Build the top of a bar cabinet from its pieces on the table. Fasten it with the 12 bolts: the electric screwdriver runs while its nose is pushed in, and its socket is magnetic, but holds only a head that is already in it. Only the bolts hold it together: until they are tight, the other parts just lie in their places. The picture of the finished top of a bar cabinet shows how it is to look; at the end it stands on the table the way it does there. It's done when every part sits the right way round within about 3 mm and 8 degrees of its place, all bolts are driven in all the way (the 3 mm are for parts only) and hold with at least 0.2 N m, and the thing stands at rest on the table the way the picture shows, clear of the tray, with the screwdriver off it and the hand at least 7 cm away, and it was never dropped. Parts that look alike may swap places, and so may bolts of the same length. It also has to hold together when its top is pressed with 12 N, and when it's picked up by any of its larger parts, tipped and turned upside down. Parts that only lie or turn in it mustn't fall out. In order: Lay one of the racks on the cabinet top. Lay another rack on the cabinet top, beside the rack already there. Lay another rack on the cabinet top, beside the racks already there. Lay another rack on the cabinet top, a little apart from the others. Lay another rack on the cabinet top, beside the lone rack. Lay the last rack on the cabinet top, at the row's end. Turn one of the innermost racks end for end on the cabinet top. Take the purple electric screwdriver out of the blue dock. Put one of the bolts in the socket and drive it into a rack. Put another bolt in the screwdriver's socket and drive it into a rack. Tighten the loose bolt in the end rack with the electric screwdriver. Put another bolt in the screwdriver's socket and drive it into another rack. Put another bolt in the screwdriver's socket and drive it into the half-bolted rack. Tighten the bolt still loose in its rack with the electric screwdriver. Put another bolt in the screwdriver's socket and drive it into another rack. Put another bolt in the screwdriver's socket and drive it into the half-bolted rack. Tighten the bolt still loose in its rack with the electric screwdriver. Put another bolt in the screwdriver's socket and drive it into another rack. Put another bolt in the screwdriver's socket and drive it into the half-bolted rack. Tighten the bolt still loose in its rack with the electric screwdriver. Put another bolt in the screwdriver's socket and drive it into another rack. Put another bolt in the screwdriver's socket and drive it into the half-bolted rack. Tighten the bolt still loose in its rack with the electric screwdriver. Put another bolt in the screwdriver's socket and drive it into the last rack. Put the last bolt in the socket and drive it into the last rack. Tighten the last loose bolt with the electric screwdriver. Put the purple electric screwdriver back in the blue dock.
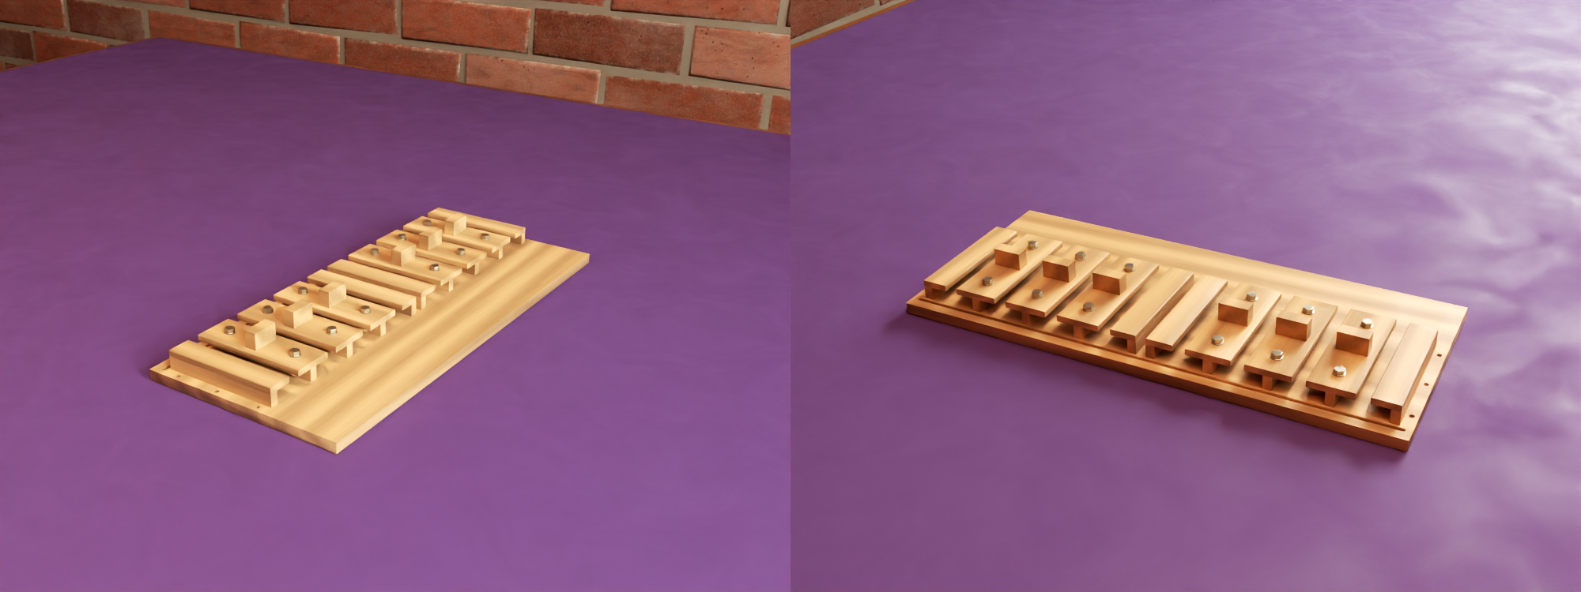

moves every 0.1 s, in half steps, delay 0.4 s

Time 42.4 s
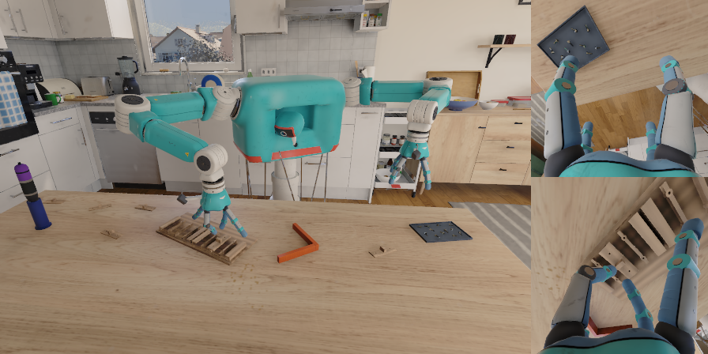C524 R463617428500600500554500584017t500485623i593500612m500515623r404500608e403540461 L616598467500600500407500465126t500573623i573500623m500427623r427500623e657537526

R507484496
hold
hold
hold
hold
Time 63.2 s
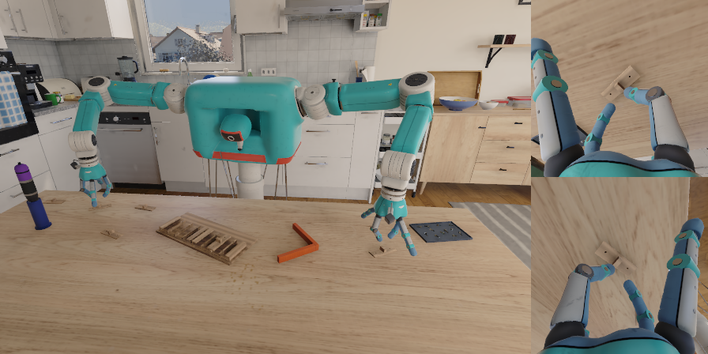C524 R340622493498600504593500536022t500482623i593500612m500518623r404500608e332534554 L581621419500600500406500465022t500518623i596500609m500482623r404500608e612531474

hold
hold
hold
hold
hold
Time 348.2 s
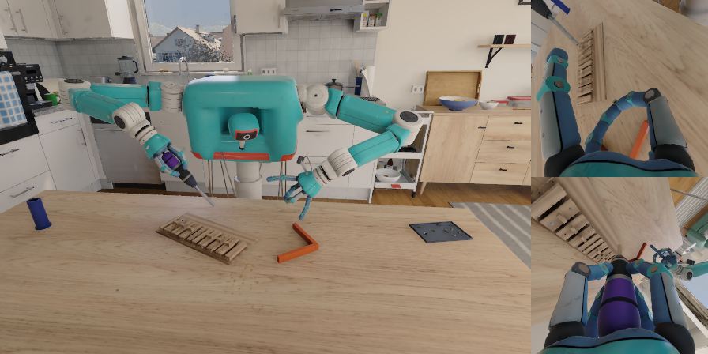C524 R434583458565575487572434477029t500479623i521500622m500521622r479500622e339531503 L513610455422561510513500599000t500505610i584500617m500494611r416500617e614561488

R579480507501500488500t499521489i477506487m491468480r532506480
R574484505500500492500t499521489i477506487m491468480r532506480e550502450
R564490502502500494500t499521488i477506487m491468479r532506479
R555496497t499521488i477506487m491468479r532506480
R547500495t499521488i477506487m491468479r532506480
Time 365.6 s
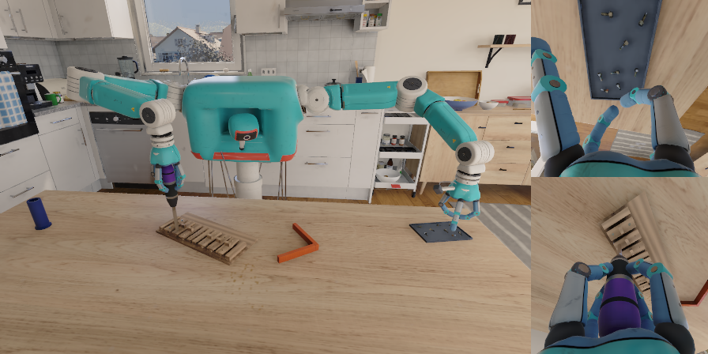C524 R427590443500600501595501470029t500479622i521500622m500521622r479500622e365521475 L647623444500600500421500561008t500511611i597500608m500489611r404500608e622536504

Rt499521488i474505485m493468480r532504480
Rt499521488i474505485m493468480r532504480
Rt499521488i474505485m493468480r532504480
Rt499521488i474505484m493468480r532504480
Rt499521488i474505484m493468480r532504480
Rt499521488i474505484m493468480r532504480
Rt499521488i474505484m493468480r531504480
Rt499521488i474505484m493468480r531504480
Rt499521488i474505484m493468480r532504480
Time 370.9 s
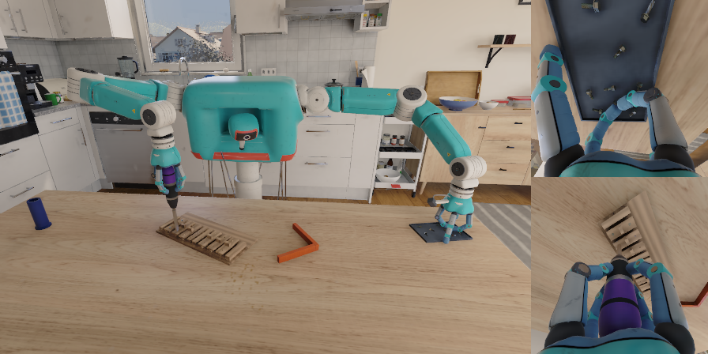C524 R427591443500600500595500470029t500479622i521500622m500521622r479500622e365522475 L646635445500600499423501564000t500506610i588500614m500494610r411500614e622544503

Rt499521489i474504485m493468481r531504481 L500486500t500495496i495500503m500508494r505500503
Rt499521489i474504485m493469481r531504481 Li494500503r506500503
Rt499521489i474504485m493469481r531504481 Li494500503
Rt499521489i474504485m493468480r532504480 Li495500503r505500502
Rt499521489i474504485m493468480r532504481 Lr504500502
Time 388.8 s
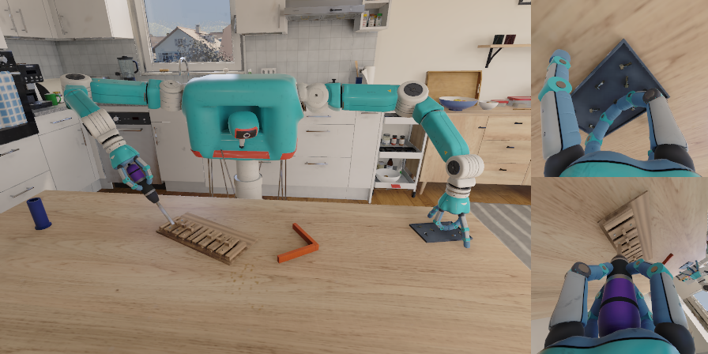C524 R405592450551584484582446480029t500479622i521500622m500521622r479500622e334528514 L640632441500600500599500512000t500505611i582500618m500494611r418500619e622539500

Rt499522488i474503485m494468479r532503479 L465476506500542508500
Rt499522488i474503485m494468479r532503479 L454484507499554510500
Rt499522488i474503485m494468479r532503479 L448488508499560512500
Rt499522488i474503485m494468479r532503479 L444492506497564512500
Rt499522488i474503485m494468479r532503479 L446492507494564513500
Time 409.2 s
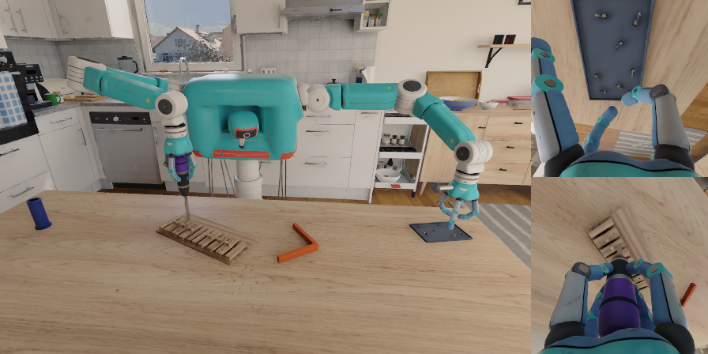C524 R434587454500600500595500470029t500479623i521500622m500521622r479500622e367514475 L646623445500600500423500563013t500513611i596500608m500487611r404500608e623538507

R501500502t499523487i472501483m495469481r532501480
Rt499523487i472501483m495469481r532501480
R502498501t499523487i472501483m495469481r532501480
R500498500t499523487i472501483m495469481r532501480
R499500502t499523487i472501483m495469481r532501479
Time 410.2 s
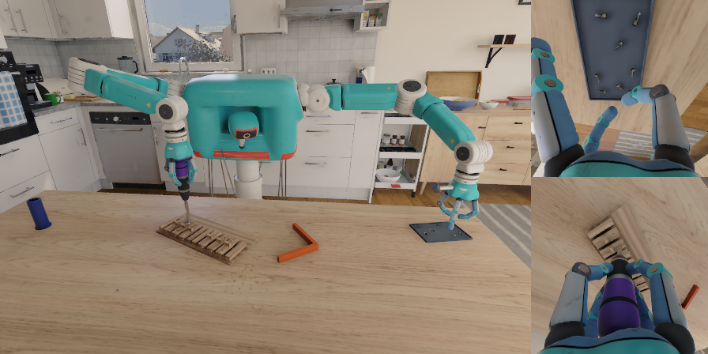C524 R434590453500600500595500470029t500479623i521500622m500521622r479500622e368515475 L646623445500600500423500563013t500513611i596500608m500487611r404500608e623538507

Rt499523487i472501483m495469481r532501479
Rt499523487i472501483m495469481r532501479
Rt499523487i472501483m495469481r532501480
Rt499523487i472501483m495469481r532501480
Rt499523487i472501483m495469481r532501479
Rt499523487i472501483m495469481r532501479
Rt499523487i472501483m495469481r532501479
Rt499523487i472501483m495469481r532501479
Rt499523487i472501483m496469481r532501479
Rt499523487i472501483m496469481r532501479
Rt499523487i472501483m496469481r532501479
Rt499523487i472501483m496469481r532501479
Rt499523487i472501483m496469481r532501479
Rt499523487i472501483m496469481r532501479
Rt499523487i472501483m496469481r532501479
Rt499523487i472501483m496469481r532501479
Rt499523487i472501483m496469481r532501479
R502498501t499523487i472501483m496469481r532501479
Rt499523487i472501483m496469481r532501479
Rt499523487i472501483m496469481r532501479
R499496502t499523487i472501483m496469481r532501479
Rt499523487i472501483m496469481r532501479
Rt499523487i472501483m496469481r532501479
Rt499523487i472501483m496469481r532501479
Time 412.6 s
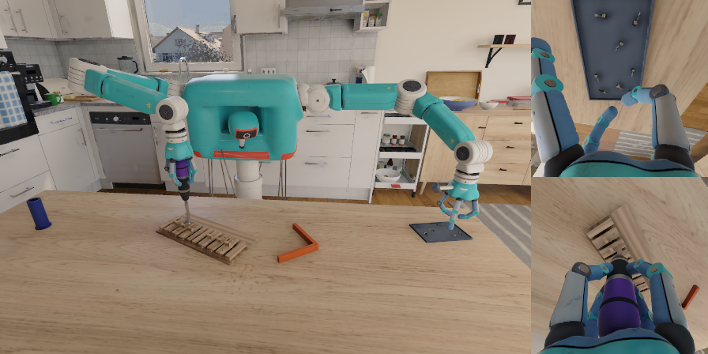C524 R434590453500600500595500470029t500479623i521500622m500521622r479500622e368515475 L646623445500600500423500564013t500513611i596500608m500487611r404500608e623538507

Rt499523487i472501483m496469481r532501479
Rt499523487i472501483m496469481r532501479
Rt499523487i472501483m496469481r532501479
Rt499523487i472501483m496469481r532501479
Rt499523487i472501483m496469481r532501479
Rt499523487i472501483m496469481r532501479
Rt499523487i472501483m496469481r532501479
Rt499523487i472501483m496469481r532501479
Rt499523487i472501483m496469481r532501479
Rt499523487i472501483m496469481r532501479
Rt499523487i472501483m496469481r532501479
Rt499523487i472501483m496469481r532501479
Rt499523487i472501483m496469481r532501479
Rt499523487i472501483m496469481r532501479
Rt499523487i472501483m496469481r532501479
R499498502t499523487i472501483m496469481r532501479
R499500502t499523487i472501483m496469481r532501479
R499502502t499523487i472501483m496469481r532501479
R499506502t499523487i472501483m496469481
R499506502t499523487i472501483m496469481
R499504502t499523487i472501483m496469481
R499504502t499523487i472501483m496469481r531501480
Rt499523487i472501483m496469481r531501480
Rt499523487i472501483m496469481r531501480
Rt499523487i472501483m496469481r532501480
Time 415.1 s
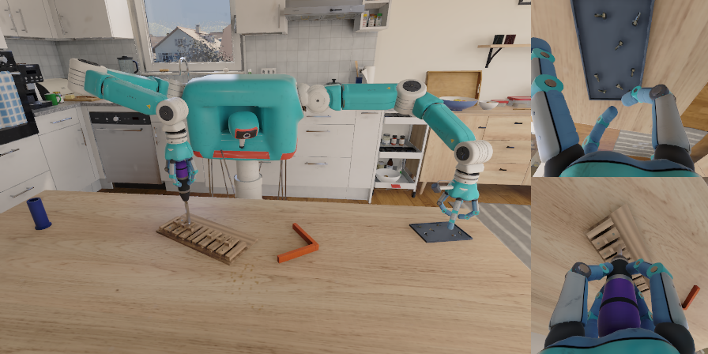C524 R434591453500600500595500470029t500479623i521500622m500521622r479500622e368516475 L646623445500600500423500563013t500513611i596500608m500487611r404500608e623538507

Rt499523487i472501483m496469481r532501480
Rt499523487i472501483m496469481
Rt499523487i472501483m496469481r531501479
Rt499523487i472501483m496469481r531501479
Rt499523487i472501483m496469481r531501480
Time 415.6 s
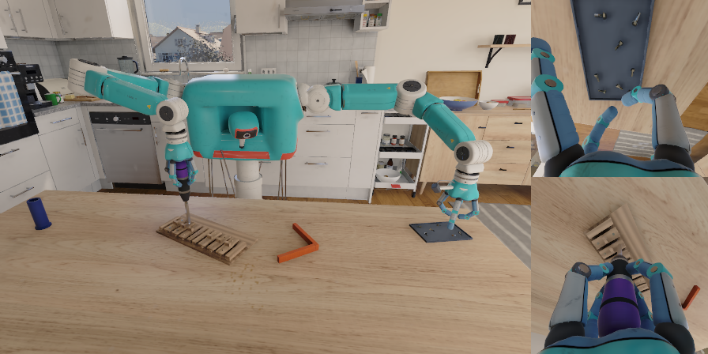C524 R434591453500600500595500470029t500479623i521500622m500521622r479500622e368516475 L646623445500600500423500563013t500513611i596500608m500487611r404500608e623539507

Rt499523487i472501483m496469481r531501480
Rt499523487i471501483m496469481r531501480
Rt499523487i471501483m496469481r531501480
Rt499523487i471501483m496469481r531501480
Rt499523487i472501483m496469481r531501480
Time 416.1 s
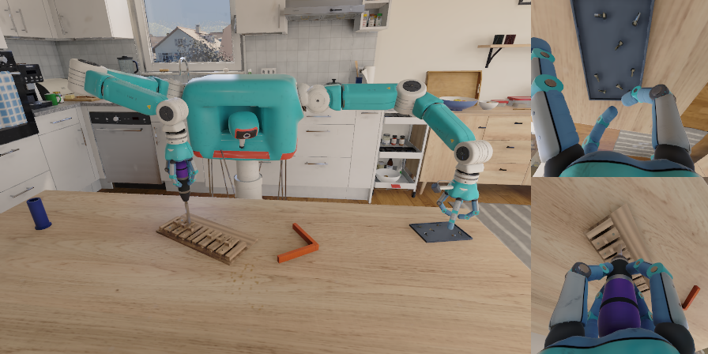C524 R434591453500600500595500470029t500479623i521500622m500521622r479500622e368516475 L646623445500600500423500563013t500513611i596500608m500487611r404500608e623539507

Rt499523487i471501483m496469481r531501480
Rt499523487i471501483m496469481r531501480
Rt499523487i471501483m496469481r531501480
Rt499523487i471501483m496469481r531501480
Rt499523487i471501483m496469481r531501480
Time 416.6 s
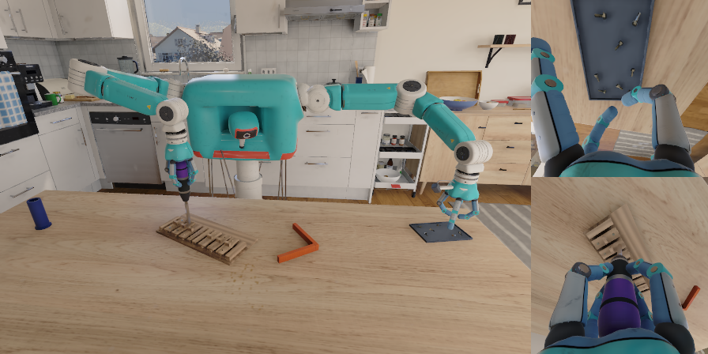C524 R434591453500600500595500470029t500479623i521500622m500521622r479500622e368516475 L646623445500600500423500563013t500513611i596500608m500487611r404500608e623538507

Rt499523487i471501483m496469481r531501480
Rt499523487i471501483m496469481r531501480
Rt499523487i471501483m496469481r531501480
Rt499523487i471501483m496469481r531501480
Rt499523487i471501483m496469481r531501480
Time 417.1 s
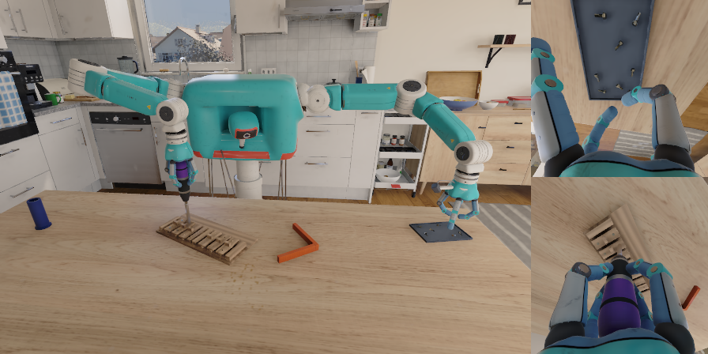C524 R434591453500600500595500470029t500479623i521500622m500521622r479500622e368516475 L646623445500600500423500563013t500513611i596500608m500487611r404500608e623538507

Rt499523487i471501483m496469481r531501480
Rt499523487i471501483m496469481r531501480
Rt499523487i471501483m496469481r531501480
Rt499523487i471501483m496469481r531501480
Rt499523487i471501483m496469481r531501480
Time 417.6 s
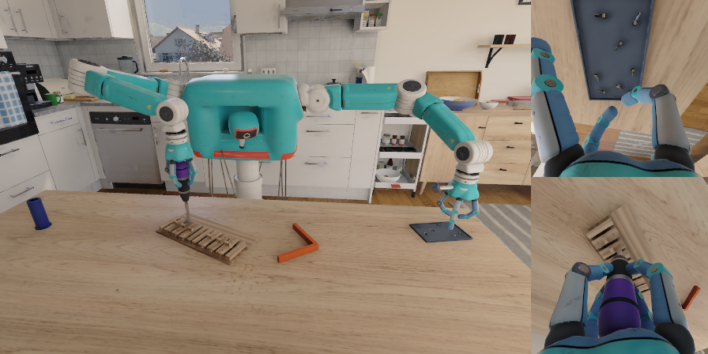C524 R434591453500600500595500470029t500479623i521500622m500521622r479500622e368516475 L646623445500600500423500563013t500513611i596500608m500487611r404500608e623538507

Rt499523487i471501483m496469481r531501480
R500502500t499523487i471501483m496469481r531501480
R500504500t499523487i471501483m496469481r531501480
R499504502t499523487i471501483m496469481r531501480
R499504502t499523487i471501483m496469481r531501480
Rt499523487i471501483m496469481r531501480
R498504501t499523487i471501483m496469481r531501480
R498504501t499523487i471501483m496469481r531501480
Rt499523487i471501483m496469481r531501480
R499504502t499523487i471501483m496469481r531501480
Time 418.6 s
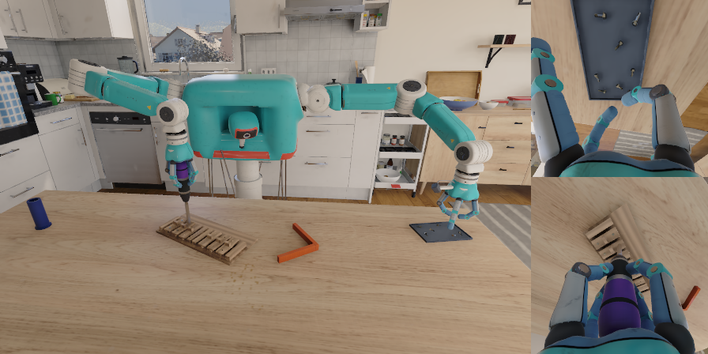C524 R434592453500600500595500470029t500479623i521500622m500521622r479500622e368516474 L646623445500600500423500563013t500513611i596500608m500487611r404500608e623538507

Rt499523487i471501483m496469481r531501480
Rt499523487i471501483m496469481r531501480
Rt499523487i471501483m496469481r531501480
Rt499523487i471501483m496469481r531501480
Rt499523487i471501483m496469481r531501480
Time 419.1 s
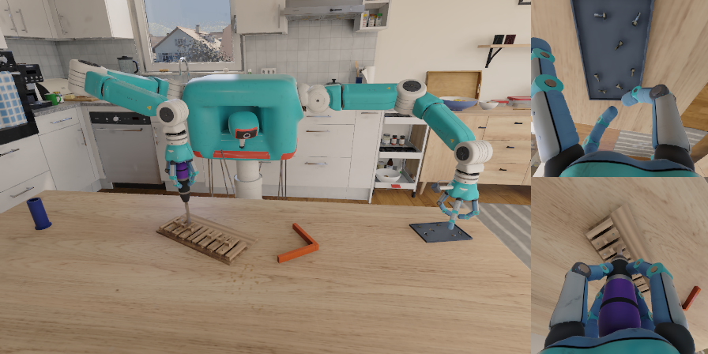C524 R434592453500600500595500470029t500479623i521500622m500521622r479500622e368517474 L646623445500600500423500563013t500513611i596500608m500487611r404500608e623538507

Rt499523487i471501483m496469481r531501480
Ri471501483m496469481r531501480
Ri471501483m496469481r531501480
Ri471501483m496469481r531501480
Ri471501483m496469481
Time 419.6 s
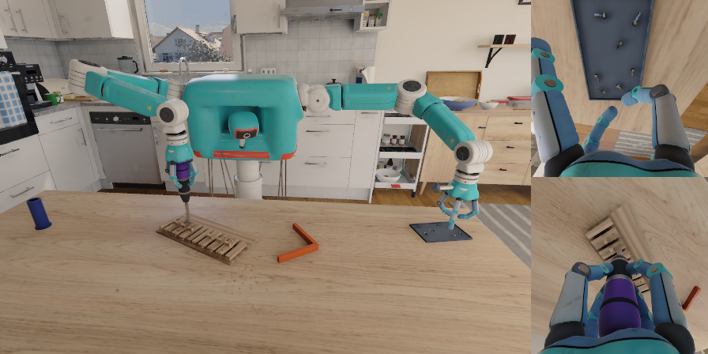C524 R434592453500600500595500470029t500479623i521500622m500521622r479500622e368517474 L646623445500600500423500563013t500513611i596500608m500487611r404500608e623538507

Ri471501483m496469481
Ri471501483m496469481
Ri471501483m496469481
Ri471501483m496469481
Ri471501483m496469481
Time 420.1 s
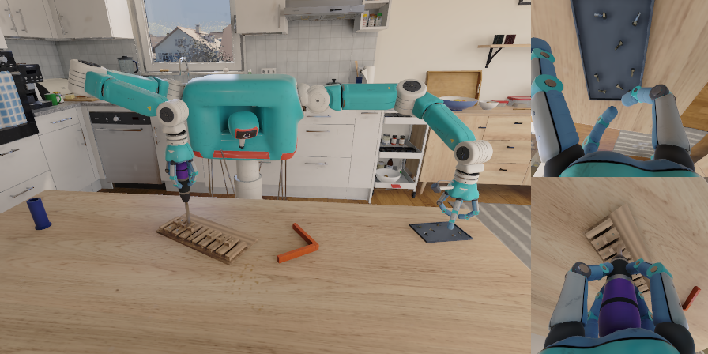C524 R434592453500600500595500470029t500479623i521500622m500521622r479500622e368517474 L646623445500600500423500563013t500513611i596500608m500487611r404500608e623538507

Ri471501483m496469481
Ri471501483m496469481
Ri471501483m496469481
Ri471501483m496469481
Ri471501483m496469481
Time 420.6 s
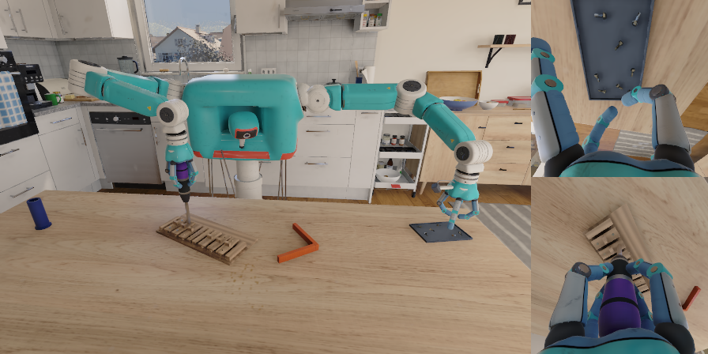C524 R434592453500600500595500470029t500479623i521500622m500521622r479500622e368517474 L646623445500600500423500563013t500513611i596500608m500487611r404500608e623538507

Ri471501483m496469481
Ri471501483m496469481
Ri471501483m496469481
Ri471501483m496469481
Ri471501483m496469481
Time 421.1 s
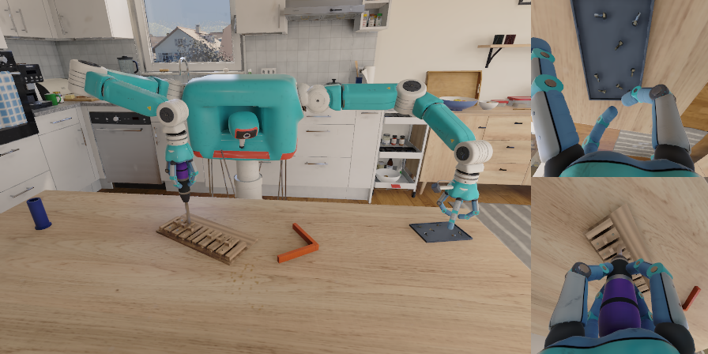C524 R434592453500600500595500470029t500479623i521500622m500521622r479500622e368517474 L646623445500600500423500563013t500513611i596500608m500487611r404500608e623538507

R499502502500498500500i471501483m496469481
R499500502500496500500i471501483m496469481
R500498500500494500500i471501483m496469481
R496496501499494498500i471501483m496469481
R488494505496494493500i471501483m496469481
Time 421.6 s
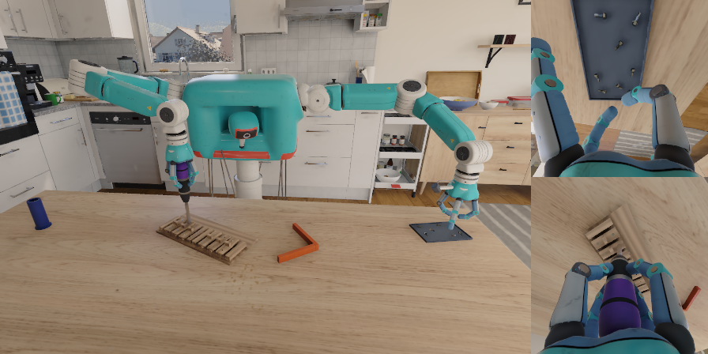C524 R434592453500600500595500470029t500479623i521500622m500521622r479500622e368517474 L646623445500600500423500563013t500513611i596500608m500487611r404500608e623538507

R476496510494496484500i471501483m496469481
R465498513492498477500i471501483m496469481
R458500515491498472500i471501483m496469481
R459504513490498472500i471501483m496469481
R459506513490500470500i471501483m496469481
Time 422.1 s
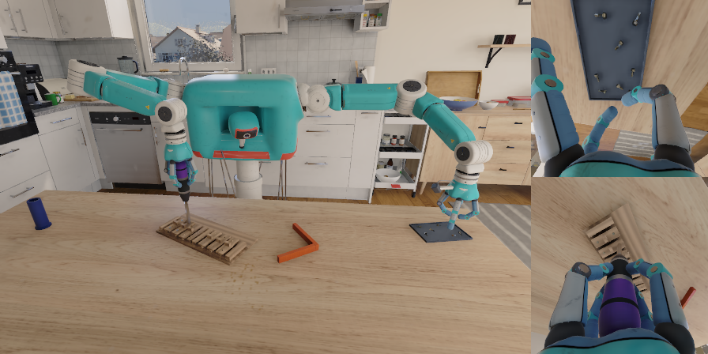C524 R433591454503600499597497475029t500479623i521500622m500521622r479500622e366517476 L646623445500600500423500563013t500513611i596500608m500487611r404500608e623538507

R459508513492500471500i471501483m496469481
R461512513492500471500i471501483m496469481
R463514514490500470500i471501483m496469481
R467514513491500474500i471501483m496469481
R476512510494500479500i471501483m496469481
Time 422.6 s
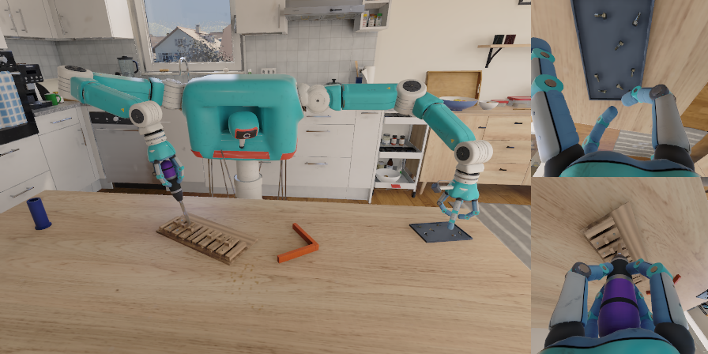C524 R424593457527596491593472477029t500479623i521500622m500521622r479500622e347521492 L646623445500600500423500564013t500513611i596500608m500487611r404500608e623538507

R486506506496500486500i471501483m496469481
Ri471501483m496469481
R500498500i471501483m496469481
Rm496469481
Rm496469481
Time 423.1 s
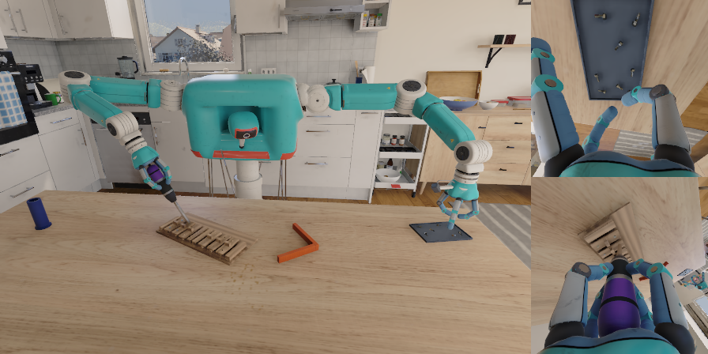C524 R415596460550585485583448480029t500479623i521500622m500521622r479500622e335526511 L646623445500600500423500563013t500513611i596500608m500487611r404500608e623539507

Rm496469481
Rm496469481
Rm496469481
Rm496469481
Rm496469481
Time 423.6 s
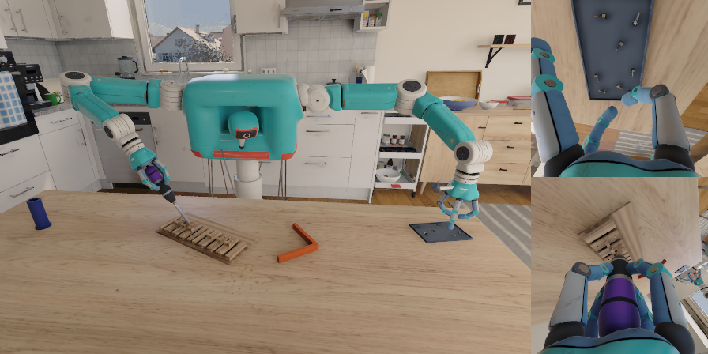C524 R414597460552584484582446481029t500479623i521500622m500521622r479500622e335526513 L646623445500600500423500563013t500513611i596500608m500487611r404500608e623538507

Rm496469481
Rm496469481
Rm496469481
Rm496469481
Rm496469481
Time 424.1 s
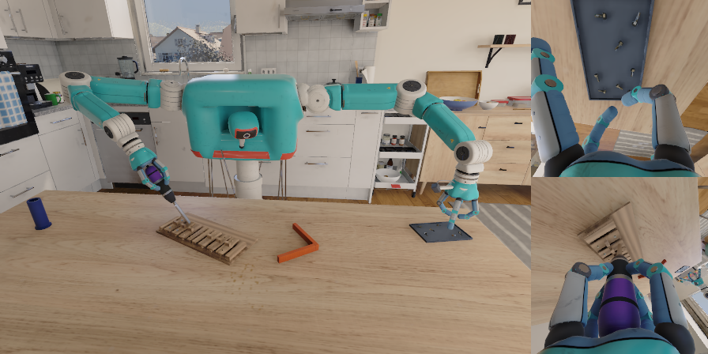C524 R414597460552584484582446481029t500479623i521500622m500521622r479500622e335526513 L646623445500600500423500563013t500513611i596500608m500487611r404500608e623538507

Rm497469481r531501481
Rm497469481
Rm497469481
Ri471501482m497469480
Ri471501482m497469480
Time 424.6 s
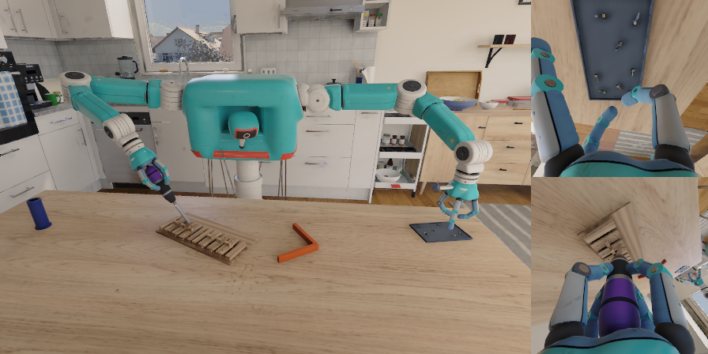C524 R414597460552584484582446481029t500479623i521500622m500521622r479500622e335526512 L646623445500600500423500563013t500513611i596500608m500487611r404500608e623538507

Rm497469480
Rm497469481
Rm497469481
Rm497469481
Rm497469480
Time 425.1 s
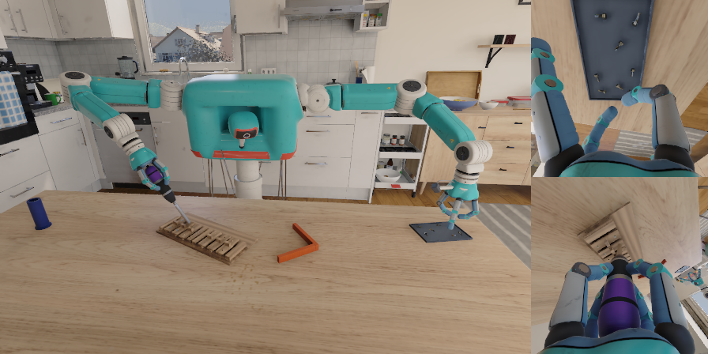C524 R414597460552584484582446481029t500479623i521500622m500521622r479500622e335526512 L646623445500600500423500563013t500513611i596500608m500487611r404500608e623538507

Rm497469480
Rm497469480
Rm497469481
Rm497469481 Lt500499500m500501500
Rm497469480 L500502500t500499499m500502498
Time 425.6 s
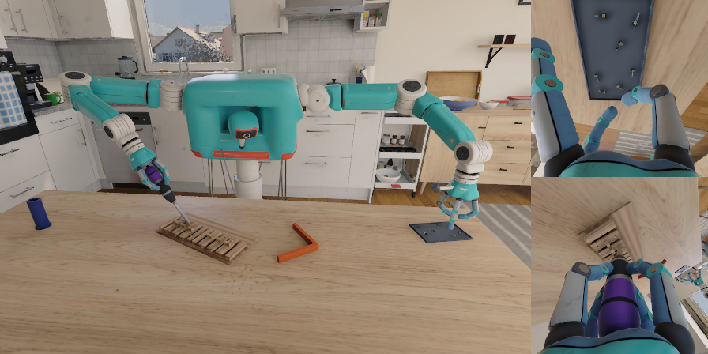C524 R414597460552584484582446481029t500479623i521500622m500521622r479500622e335526513 L646623445500600500423500563013t500513611i596500608m500487611r404500608e623538507

Rm497469480 L499506502t500497498i497500503m500506497r503500503
Rm497469480 L499514502500498500500t500495497i495500504m500509495r505500504
Rm497469481 L499524502500496500500t500495497i495500504r505500504
Rm497469480 L499532502t500496498i495500504r505500504
Rm497469480 L501532502500498500500t500502503i504500497m500495504r496500497
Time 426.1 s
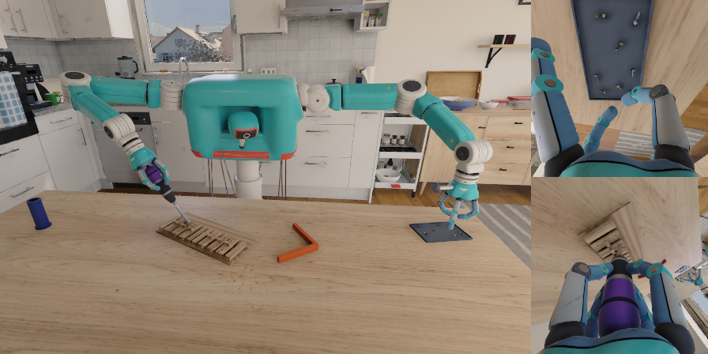C524 R414597460552584484582446481029t500479623i521500622m500521622r479500622e335526513 L646623445500600500423500564012t500513611i596500608m500487611r404500608e623539507

Rm497469480 L502526501500498500500i505500496r495500496
Rm497469480 L500518500
Rm497469480 L500512500
Rm497469481 L500510500t500501500
Rm497469480 L499508502r499500499
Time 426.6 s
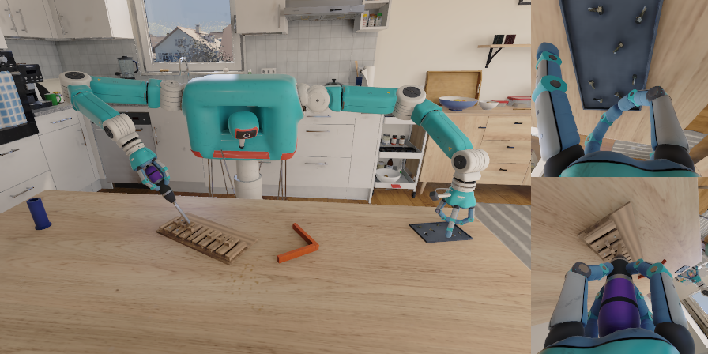C524 R414597460552584484582446481029t500479623i521500622m500521622r479500622e335526513 L646630446500600500421500562000t500508608i592500612m500495607r408500612e623544507

Rm497469480 L499504502
Rm497469480
Rm497469480
Rm497469480
Rm497469480 Lm500499501
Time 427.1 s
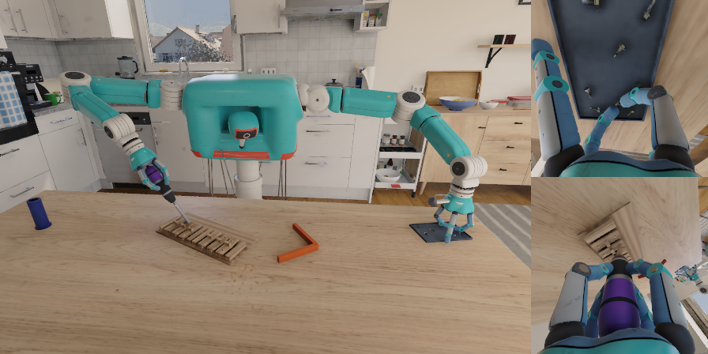C524 R414597460552584484582446481029t500479623i521500622m500521622r479500622e335526513 L646635446500600500421500561008t500511611i595500609m500489611r405500609e623547506

Rm497469480 Lt500501501
Rm497469480 Lm500498501
R500494500m497469480
R498492501m497469480
R495484503m497469480
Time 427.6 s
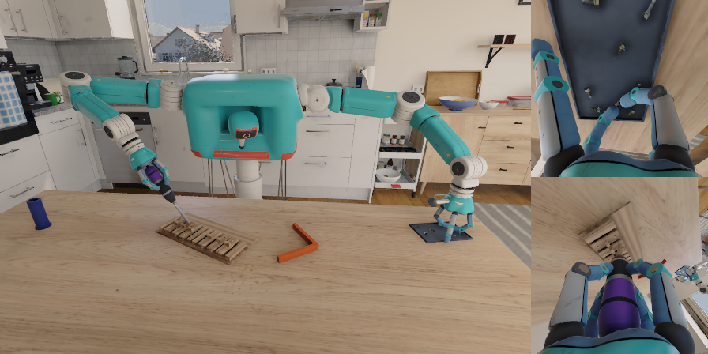C524 R414597460552584484582446481029t500479623i521500622m500521622r479500622e335526512 L646635446500600500421500561008t500511611i595500609m500490611r405500610e623548506

R491476503m497469480 Lt500501502
R495468496502502507500m497469480
R506464487506502516500m497469480
R526460468510502528500m497469480e536472427 L501502502
R543460452515504542500m497469480
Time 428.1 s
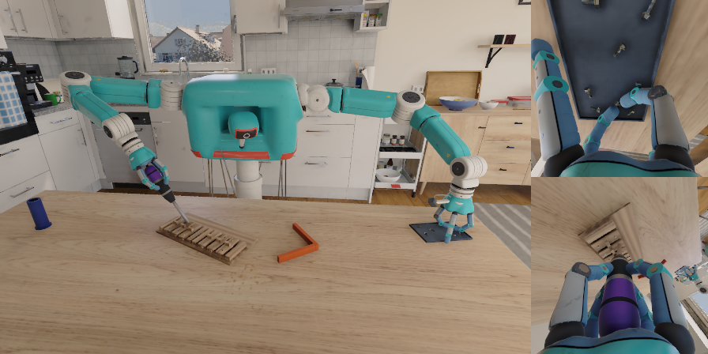C524 R413596460552584484582446481029t500479623i521500622m500521622r479500622e335526513 L646635446500600500421500561008t500511611i595500609m500489611r405500610e623548506

R557464442516506551500m497469480 Lm500499501
R561472441518506553500m497469480
R552484451514506546500m497469480
R537500467507504531500m497469480 Lt500502502
R517508486504502516500m497469480
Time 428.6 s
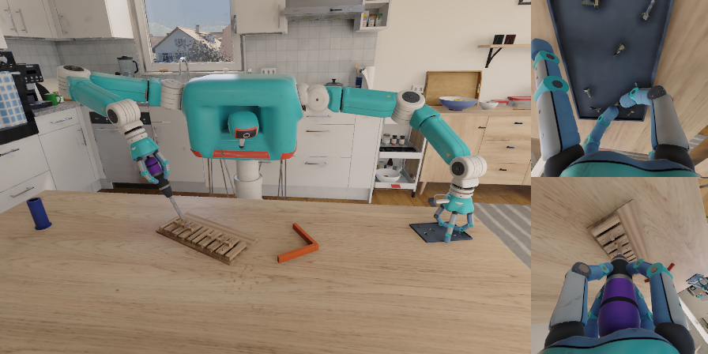C524 R417588454533594490591465476029t500479623i521500622m500521622r479500622e342520500 L646635446500600500421500561009t500511611i595500609m500489611r405500610e623547506

R506508495m497469480
R502504501m497469480 Lm500498502
Rm497469480
Rm497469480r531500480
Rm497469480
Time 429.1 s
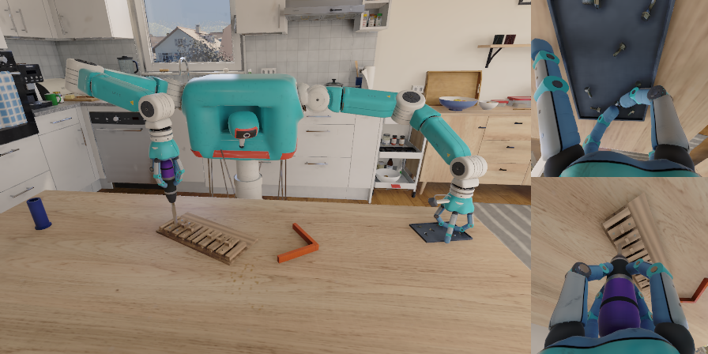C524 R427587443499600500595501470029t500479623i521500622m500521622r479500622e365516476 L646635446500600500421500561009t500511611i595500609m500489611r405500610e623547506

Rm497469480 Lt500503502
Rm497469480
Rm497469480
Rm497469480
Rm497469480
Rm497469480
Rm497469480
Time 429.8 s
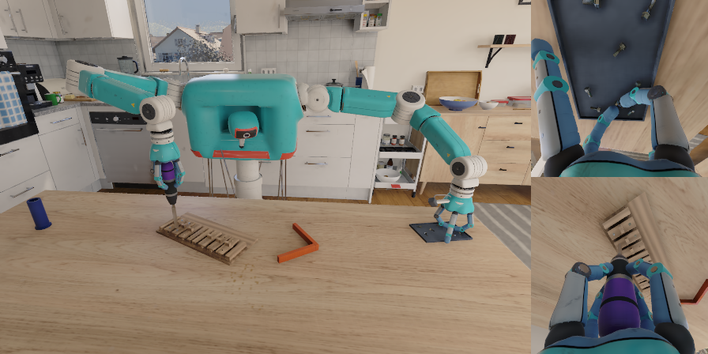C524 R427588443499600500595501470029t500479623i521500622m500521622r479500622e365517476 L646635446500600500421500561009t500511611i595500609m500489611r405500610e623547506

Rm497469480
Rm497469480
Rm497469480
Rm497469480
Rm497469480
Rm497469480
R502498501m497469480
R502500501m497469480
R502502501m497469480e504496499
R502502501m497469480
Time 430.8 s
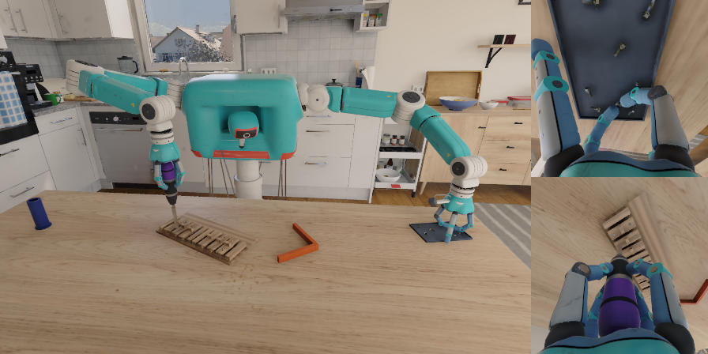C524 R427588443499600500595501470029t500479623i521500622m500521622r479500622e365517476 L646635446500600500421500561009t500511611i595500609m500489611r405500610e623547506

R502502501m497469480
R500502500m497469480 Lt500503503
R500502500m497469480
R501504502m497469480
R501506502m497469480 Lm500497502
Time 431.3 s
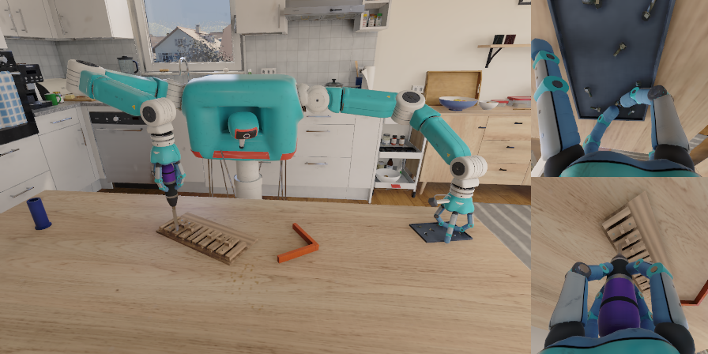C524 R427590443499600500595501470029t500479623i521500622m500521622r479500622e366516476 L646635446500600500421500561009t500511611i595500609m500489611r405500610e623548506

R499506502i471500483m497469480
R499506502m497469480
Rm497469480
R499504502m497469480 Lt500502502
Rm497469480
